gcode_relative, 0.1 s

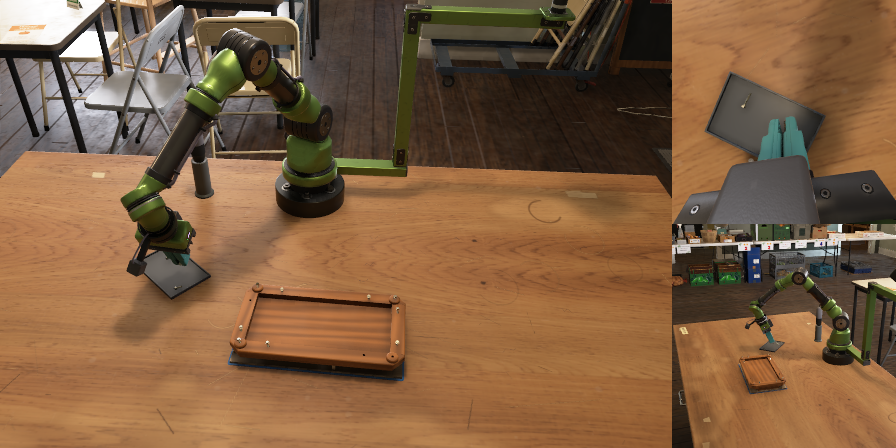R 301 -236 53, -40 4 -91, 12 99 -1, 6. Camera 1166 121 830, -79 -4 -61, -6 100 1

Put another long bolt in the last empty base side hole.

G91 G1 X6.8 Y6.9 Z2.4 A-0.1 B-4.3 C6.3 S0.2
